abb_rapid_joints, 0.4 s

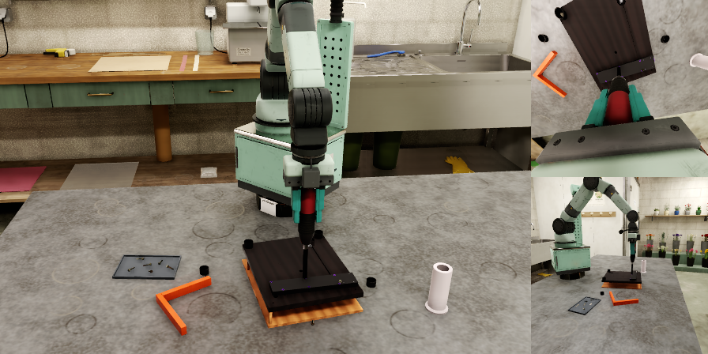R joints -40 37 6 98 -5 43 4, 371 324 221, 2 2 -100, -68 73 1, 34. Camera 1141 840 712, -71 -58 -40, -63 78 0
MoveAbsJ [-39.5,37.4,5.5,98.1,-4.6,42.7,4.2], vmax, fine, tool0;
g_MoveTo 33.8;

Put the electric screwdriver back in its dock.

MoveAbsJ [-39.7,37.5,5.4,98.1,-4.8,42.6,4.3], vmax, fine, tool0;
g_MoveTo 0.0;
